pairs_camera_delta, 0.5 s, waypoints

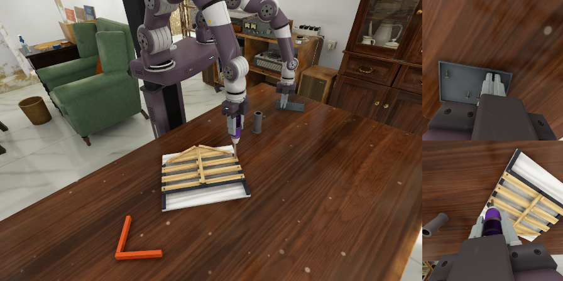R 90 -45 823, 7 78 62, -65 51 -56, 35. L 397 -195 1236, 1 86 51, -94 -17 31, 4. Base. Camera 1423, -5 -78 -63

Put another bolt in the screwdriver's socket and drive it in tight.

R: position x=-1 y=+2 z=+2 rotation rx=+0.2 ry=+0.0 rz=+0.0 grip=-35 | L: position x=+0 y=+2 z=+1 rotation rx=+6.7 ry=+1.4 rz=-2.2 grip=+3
